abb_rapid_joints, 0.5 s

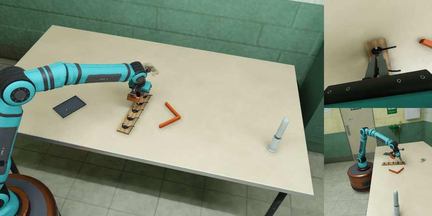R joints 18 21 90 15 53 137, 885 -226 55, 35 10 -93, 29 -96 0, 6. Base. Camera -94 -1009 1199, 59 39 -71, 60 -80 5
MoveAbsJ [18.4,21.0,89.7,15.2,52.6,137.0], vmax, fine, tool0;
g_MoveTo 6.1;
Set_base [0.0,0.0,0.0];

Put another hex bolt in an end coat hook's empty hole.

MoveAbsJ [18.2,21.4,90.5,15.4,51.5,136.8], vmax, fine, tool0;
g_MoveTo 5.3;
Set_base [0.0,0.2,0.0];
